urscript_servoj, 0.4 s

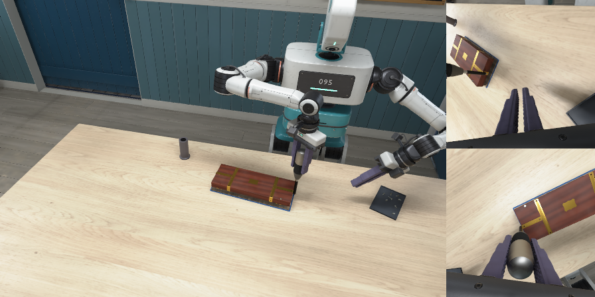R joints 104 23 -94 98 -76 90 116, 429 -56 172, -1 1 -100, -65 -76 0, 37. L joints 39 58 -36 115 -81 80 -107, 394 156 104, -2 -62 -78, -48 69 -54, 9. Torso joints 290. Base. Camera 1331 -130 938, -76 -17 -62, -22 97 0
servoj([1.8222, 0.3966, -1.6350, 1.7148, -1.3301, 1.5705, 2.0207]) # right
rq_move(181) # right
servoj([0.6805, 1.0199, -0.6338, 2.0145, -1.4079, 1.3930, -1.8755]) # left
rq_move(237) # left
set_torso([0.290])
set_base([0.000, 0.000, 0.0000])

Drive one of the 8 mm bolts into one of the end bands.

servoj([1.8229, 0.4049, -1.6338, 1.7195, -1.3290, 1.5736, 2.0177]) # right
rq_move(255) # right
servoj([0.7456, 1.0830, -0.6642, 2.1155, -1.5057, 1.5426, -2.1465]) # left
rq_move(229) # left
set_base([0.000, 0.000, 0.0001])
